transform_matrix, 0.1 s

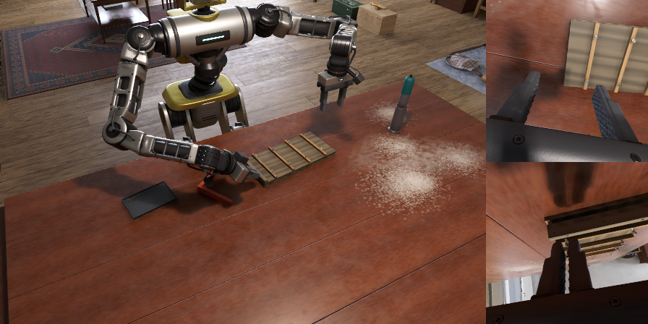R 437 -10 58, -9 75 -66, -99 -12 0, 6. L 359 319 179, 0 0 -100, 0 -100 0, 60. Base. Camera 1241 -427 880, -69 32 -65, 43 90 -1
right matrix: 0.077 -0.993 -0.091 0.437 -0.654 -0.120 0.747 -0.010 -0.752 0.002 -0.659 0.058; gripper: 0.006
left matrix: 1.000 0.000 -0.001 0.359 0.000 -1.000 0.003 0.319 -0.001 -0.003 -1.000 0.179; gripper: 0.060
base: 0.000 0.000 0.000

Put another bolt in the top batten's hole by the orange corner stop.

right matrix: 0.076 -0.993 -0.094 0.436 -0.653 -0.120 0.748 -0.008 -0.754 0.005 -0.657 0.057; gripper: 0.000
